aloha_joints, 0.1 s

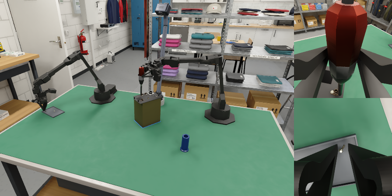R joints -42 26 93 -1 63 -14, 387 -770 787, -2 1 -100, -48 -88 0, 14. L joints 86 12 83 -73 54 -95, 254 -54 1082, 81 -51 -29, -53 -85 2, 33. Camera 1341 318 1507, -85 -26 -45, -29 96 0
[1.504, 0.216, 1.447, -1.277, 0.946, -1.652, 0.50, -0.740, 0.449, 1.615, -0.010, 1.100, -0.238, 0.21]

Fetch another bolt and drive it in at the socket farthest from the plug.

[1.504, 0.216, 1.446, -1.276, 0.946, -1.653, 0.34, -0.740, 0.449, 1.616, -0.010, 1.098, -0.238, 0.21]
